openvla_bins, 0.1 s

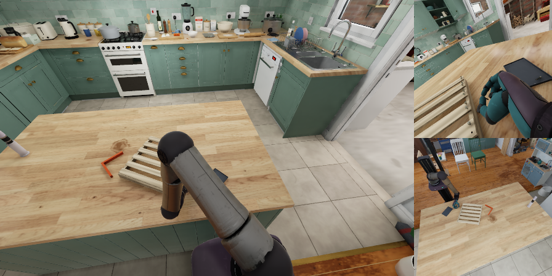R -133 192 877, -39 -24 89, 89 -34 30, 0, tips 18 37 106, 19 53 108, 6 43 69, -10 41 61, -21 40 56. Base. Camera 810, 0 -71 -71

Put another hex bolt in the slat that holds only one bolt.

118 129 125 139 124 132 0 128 128 128 128 128 128 128 128 128 128 128 128 128 128 128 128 128 128
